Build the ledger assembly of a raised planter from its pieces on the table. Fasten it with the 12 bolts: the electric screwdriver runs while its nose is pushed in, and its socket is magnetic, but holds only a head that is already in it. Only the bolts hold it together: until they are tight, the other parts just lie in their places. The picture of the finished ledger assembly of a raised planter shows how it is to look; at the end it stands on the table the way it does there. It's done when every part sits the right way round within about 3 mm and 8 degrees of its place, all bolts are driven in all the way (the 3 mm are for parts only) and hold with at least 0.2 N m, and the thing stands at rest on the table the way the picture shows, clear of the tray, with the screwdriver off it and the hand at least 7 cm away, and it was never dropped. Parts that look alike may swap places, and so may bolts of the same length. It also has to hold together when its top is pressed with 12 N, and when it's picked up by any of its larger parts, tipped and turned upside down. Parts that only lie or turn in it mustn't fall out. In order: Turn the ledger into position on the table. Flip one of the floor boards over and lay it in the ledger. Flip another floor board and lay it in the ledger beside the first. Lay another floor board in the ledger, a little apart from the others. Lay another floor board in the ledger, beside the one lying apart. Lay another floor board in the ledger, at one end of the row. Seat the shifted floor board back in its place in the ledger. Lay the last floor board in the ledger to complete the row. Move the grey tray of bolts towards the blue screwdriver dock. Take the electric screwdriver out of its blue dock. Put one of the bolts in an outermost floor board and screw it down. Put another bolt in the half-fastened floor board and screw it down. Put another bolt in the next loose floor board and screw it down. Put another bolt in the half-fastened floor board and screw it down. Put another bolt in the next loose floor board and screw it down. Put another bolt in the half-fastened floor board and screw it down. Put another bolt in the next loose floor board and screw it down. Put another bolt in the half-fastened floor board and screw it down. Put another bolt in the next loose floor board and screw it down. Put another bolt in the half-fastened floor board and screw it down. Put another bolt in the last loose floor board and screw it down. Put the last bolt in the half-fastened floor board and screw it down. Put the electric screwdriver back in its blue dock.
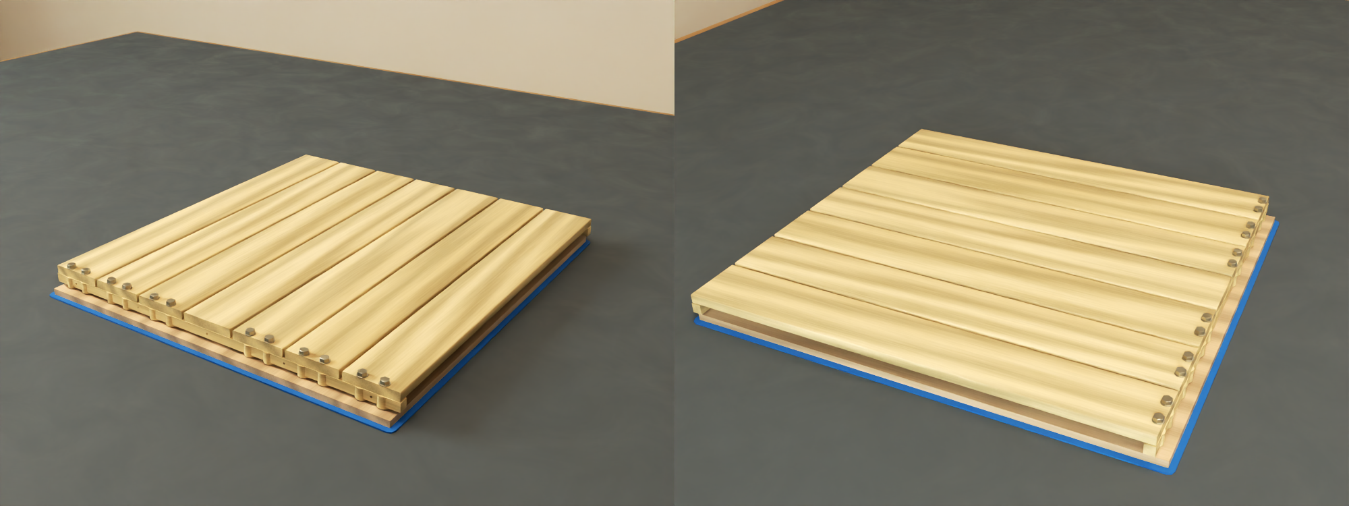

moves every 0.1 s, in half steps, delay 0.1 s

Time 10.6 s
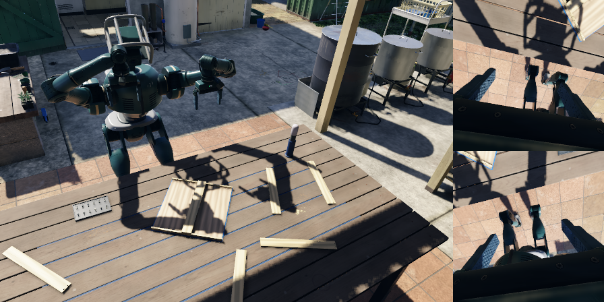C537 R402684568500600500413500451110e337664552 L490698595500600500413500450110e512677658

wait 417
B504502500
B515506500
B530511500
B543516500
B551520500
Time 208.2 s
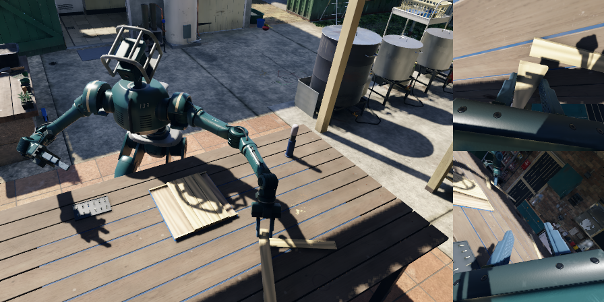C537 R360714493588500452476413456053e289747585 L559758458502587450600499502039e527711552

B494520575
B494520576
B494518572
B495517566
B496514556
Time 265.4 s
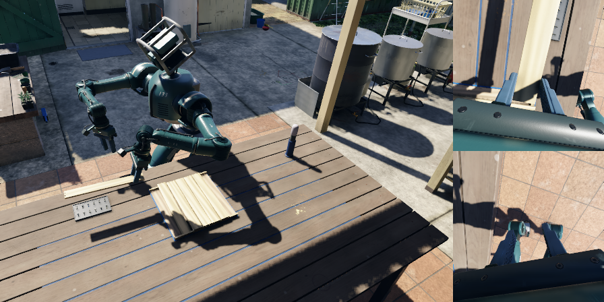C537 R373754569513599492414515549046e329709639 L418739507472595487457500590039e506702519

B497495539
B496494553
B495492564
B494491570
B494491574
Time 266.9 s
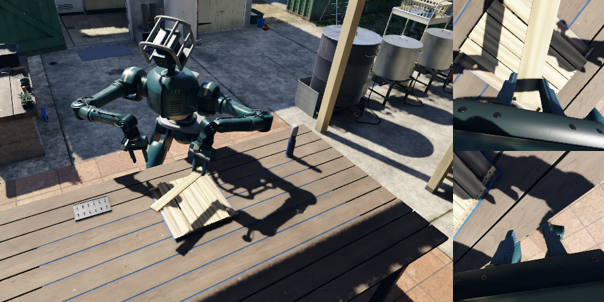C537 R416754552515599500401515499046e342709589 L486739521483595475417500556039e556702576

B504504545
B505505557
B506506567
B507506573
B508506575
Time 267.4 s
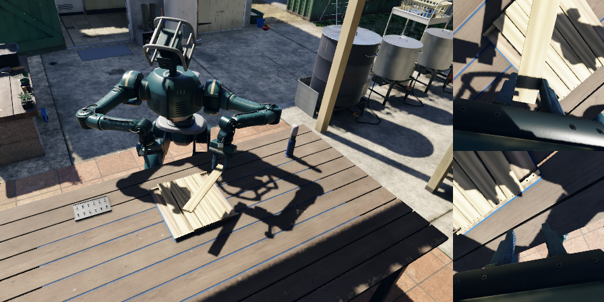C537 R436754546515599503403515481046e354709572 L510739528488595472408500540039e567702592

B508506575
B507506572
B506506565
B505505555
B504503543
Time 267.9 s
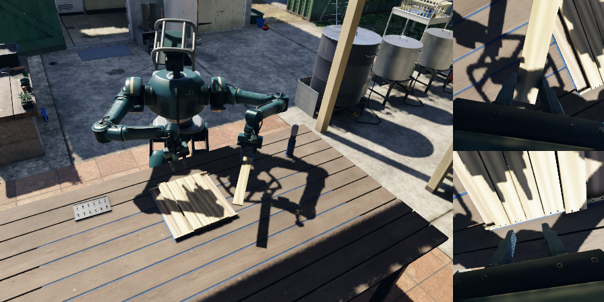C537 R467754543513599507412515456046e384709544 L543739546496595470401500514039e582702626

B503502528
B501501513
hold
hold
hold
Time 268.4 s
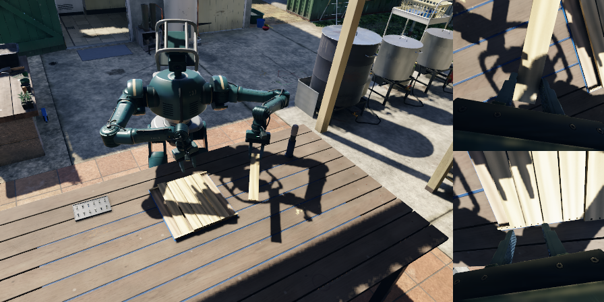C537 R473754544513599507414515451046e390709541 L549739551497595469400500509039e584702633

hold
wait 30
R500498500500498500500 L498500499500502500500
R496496499499490502500 L494500498501508498500
R493490499496480502504 L487502494501518498500
R487484499493468502500 L479506490504530498500
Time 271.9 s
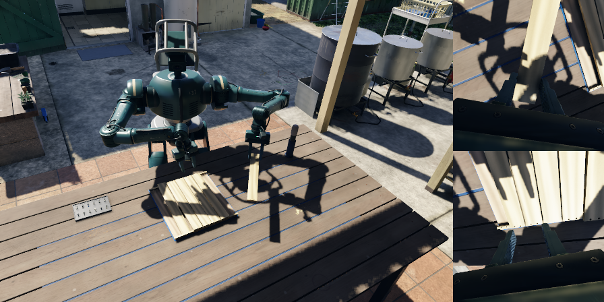C537 R472753544512599507416514447046e390708541 L548739550497595470401501513039e583702631

R483478498492456503504 L471508485505542497500
R479476497490444505500 L462510483507554495500
R476474497490438505504 L459512480507560495500
R474474496491436508500 L456516480505562497500
R476476497491438508500 L455518479504564498500
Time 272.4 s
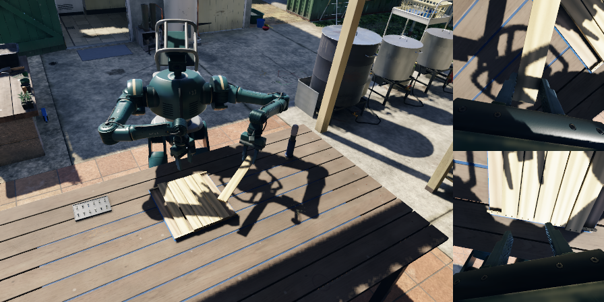C537 R467747543506600503448506415058e388704541 L539742546489597479416502554039e581703620

R479480497493444508500 L455518479503566503500e484502454
R483486498496454505500 L455518479502564504500
R489490498497468503500 L455522479499564504500
R493494499497480503500 L455526479499566504500
L457524479499564507500
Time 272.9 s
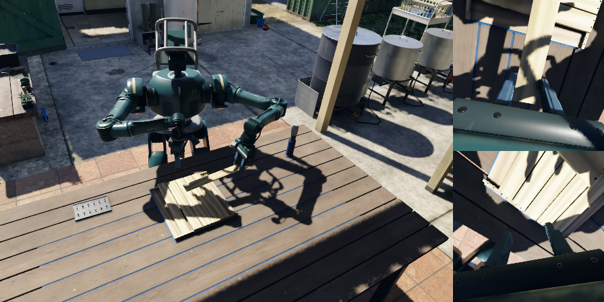C537 R462743543501600500485500401058e387702541 L528747541479597490455499589039e577705611

L459524480498560509500
L465522483496552507500
L471516488498542506500
L479512490498528506500
L487508494497518503500
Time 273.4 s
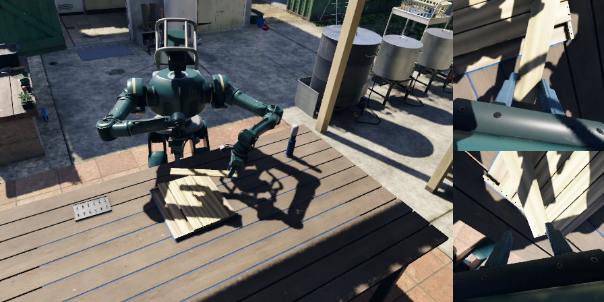C537 R462743543500600499488499401058e388701541 L518752537471596502504499600039e571709601

L494504498499508502500
hold
hold
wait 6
R500502500
R500510500
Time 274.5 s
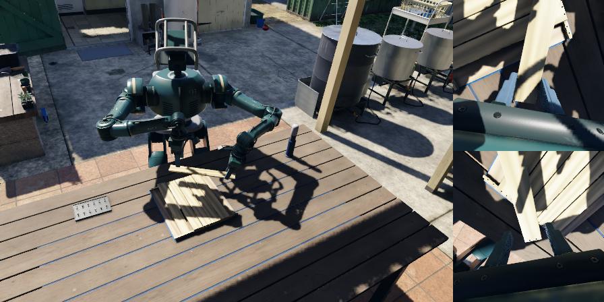C537 R462743543500600499488499401058e388701541 L517753536470595503511500599039e570710599

R500520500
R500532500
R500540500
R500540500
R500532500500500500494
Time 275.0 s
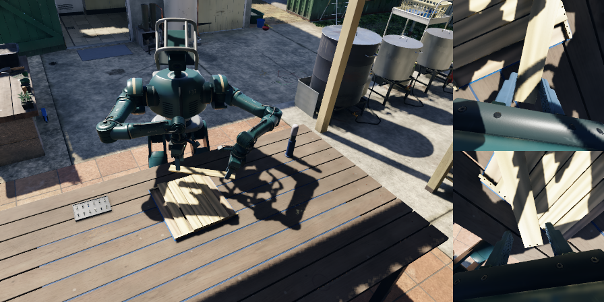C537 R462749543500600499488499401058e387704541 L517753536470595503511500599039e570710599

R500524500
R500514500
hold
R500502500
R500500500501500498486
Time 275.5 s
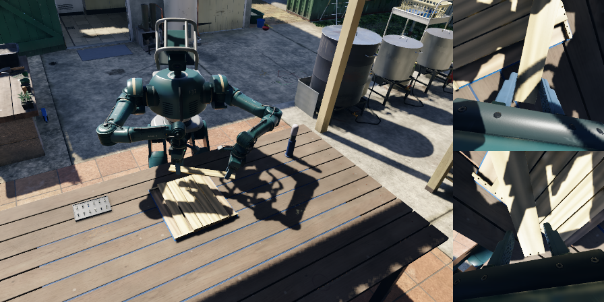C537 R462754543500600499488499401052e387707541 L517753536470595503511500599039e570710599

hold
R500500500500500500500
hold
hold
R500500500500500500490
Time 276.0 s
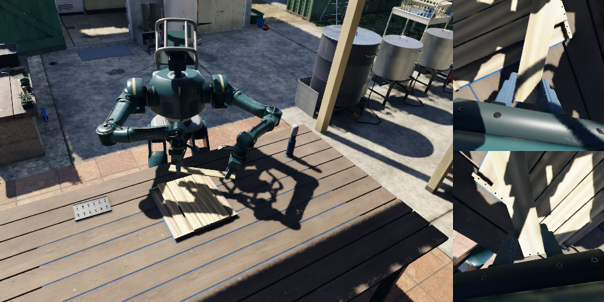C537 R462755543501600500488500401040e387708541 L517753536470595503511500599039e570710599

R500500500500500500490
R500500500500500500490
hold
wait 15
L500500500500500500515
hold
